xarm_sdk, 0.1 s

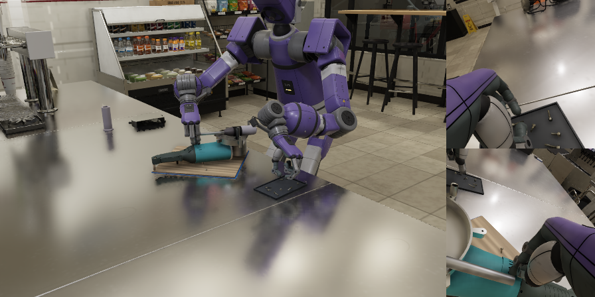R 569 -54 88, 0 7 -100, 71 70 5, 0, tips 14 51 121, 22 46 124, 4 50 124, -10 43 57. L 561 307 35, 32 1 -95, -9 -99 -4, 5, tips 17 -32 106, 18 -62 108, 6 -43 74, -10 -40 66. Base. Camera 1572 925 572, -72 -61 -34, -64 77 -2
right.set_servo_cartesian([568.6, -54.1, 88.2, 177.4, -3.0, 134.5])
right.set_gripper_position(0)
right.move_thumb(13.7, 50.7, 121.0)
right.move_index(22.2, 45.6, 123.7)
right.move_middle(4.2, 50.3, 123.5)
right.move_ring(-10.0, 43.1, 56.6)
left.set_servo_cartesian([561.3, 306.6, 35.2, -177.4, -18.2, -6.0])
left.set_gripper_position(47)
left.move_thumb(17.3, -32.3, 106.3)
left.move_index(17.8, -62.0, 108.0)
left.move_middle(6.5, -43.2, 73.8)
left.move_ring(-9.8, -40.5, 65.7)
base.move(0.0, 0.0, 0.0)

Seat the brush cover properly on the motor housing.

right.set_servo_cartesian([567.7, -55.4, 80.0, 178.0, -3.1, 134.5])
right.move_thumb(18.4, 69.1, 111.5)
right.move_index(19.6, 36.5, 119.2)
right.move_middle(5.2, 39.8, 118.1)
right.move_ring(-10.0, 43.2, 56.4)
left.set_servo_cartesian([562.0, 306.4, 34.7, -177.3, -18.2, -6.0])
left.set_gripper_position(45)
left.move_thumb(17.2, -32.3, 105.9)
left.move_index(17.7, -61.4, 107.5)
left.move_middle(6.4, -43.1, 73.8)
